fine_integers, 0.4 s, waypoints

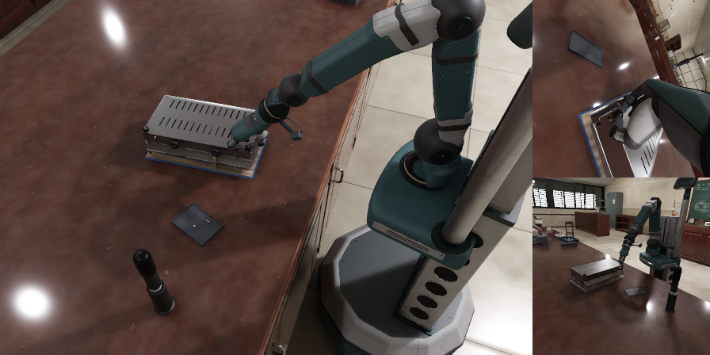R 487 208 95, 17 -18 -97, 72 70 0, 3, tips 18 33 107, 18 59 108, 6 43 70. Base. Camera 13 847 944, 34 -53 -78, -84 -53 -1
48747,20771,9491,11352,26763,-1423,343,1774,3250,10662,1820,5869,10803,622,4317,6965,0,0,0

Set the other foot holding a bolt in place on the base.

48872,20852,9476,11345,26777,-1413,229,1727,3264,10546,1826,5643,10700,619,4327,6990,0,0,1
